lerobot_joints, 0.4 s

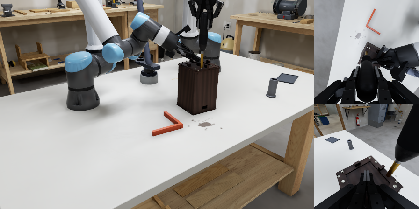R joints 23 -3 147 200 69 -14, 390 -40 229, 57 63 -52, 75 -67 0, 0. L joints 39 15 68 84 90 -31, 446 -59 381, 0 0 -100, -94 -34 0, 33. Camera 1212 -871 544, -72 55 -42, 61 79 0
{"right_j1.pos": 23.1, "right_j2.pos": -2.9, "right_j3.pos": 146.6, "right_j4.pos": 199.6, "right_j5.pos": 69.1, "right_j6.pos": -13.8, "right_grip.pos": 0, "left_j1.pos": 38.5, "left_j2.pos": 14.9, "left_j3.pos": 68.2, "left_j4.pos": 83.5, "left_j5.pos": 89.9, "left_j6.pos": -31.5, "left_grip.pos": 38}

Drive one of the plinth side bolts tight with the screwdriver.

{"right_j1.pos": 23.2, "right_j2.pos": -2.6, "right_j3.pos": 146.6, "right_j4.pos": 199.5, "right_j5.pos": 69.3, "right_j6.pos": -13.8, "right_grip.pos": 0, "left_j1.pos": 38.4, "left_j2.pos": 14.8, "left_j3.pos": 68.8, "left_j4.pos": 84.0, "left_j5.pos": 89.9, "left_j6.pos": -31.6, "left_grip.pos": 27}
